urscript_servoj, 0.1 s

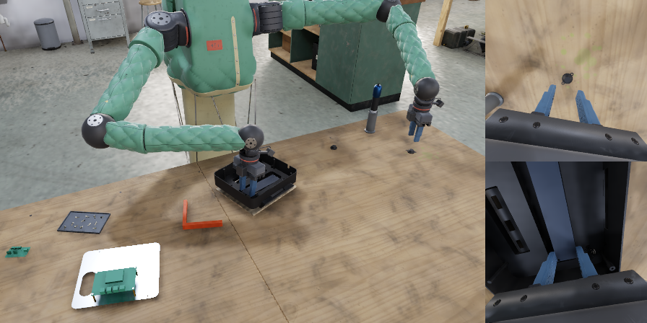R joints 65 41 -80 109 -114 93 -43, 708 -136 52, 4 -9 -100, 94 35 0, 38. L joints 103 74 -123 98 -90 69 94, 700 615 79, 0 0 -100, 95 -32 0, 40. Torso joints 668. Camera 1693 -548 913, -76 31 -57, 39 92 -2
servoj([1.1297, 0.7085, -1.3939, 1.9103, -1.9963, 1.6318, -0.7566]) # right
rq_move(167) # right
servoj([1.7901, 1.2956, -2.1496, 1.7059, -1.5647, 1.1960, 1.6394]) # left
rq_move(163) # left
set_torso([0.668])

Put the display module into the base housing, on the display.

servoj([1.1277, 0.7078, -1.3949, 1.9063, -1.9981, 1.6284, -0.7591]) # right
rq_move(189) # right
